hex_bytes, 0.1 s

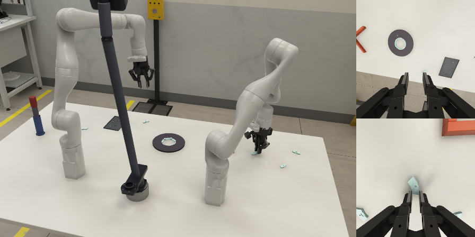R 433 957 1384, -2 100 1, -37 -1 93, 15. L -165 667 1537, 11 99 -2, -99 11 11, 30. Camera 991, 1 49 87, 100 -2 0

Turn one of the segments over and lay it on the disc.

82381E7347A18948A2E4E7D57F086D89F82973CA4D
